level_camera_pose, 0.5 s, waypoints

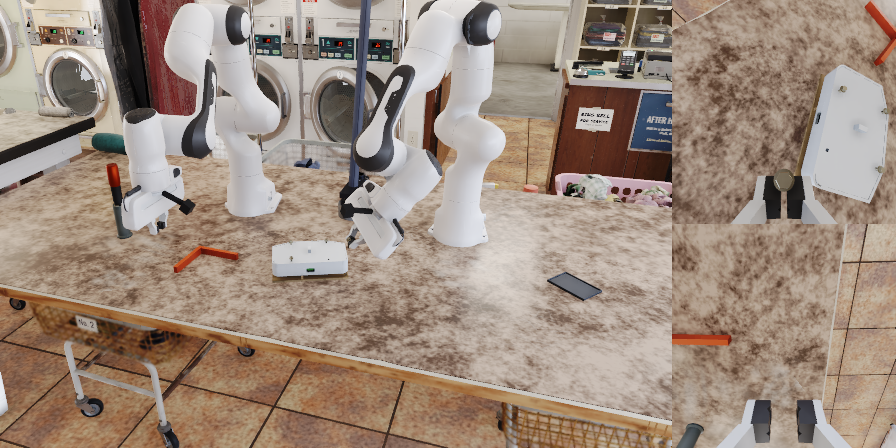R -441 607 1233, 0 100 0, -33 0 -95, 17. L 39 650 1235, -68 73 -1, -37 -33 87, 4. Camera 808, 0 44 90, 100 0 0
R390652558500600500467500405017 L510662559432573499463467587004

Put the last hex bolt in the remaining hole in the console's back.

L498667578424565505504496600000
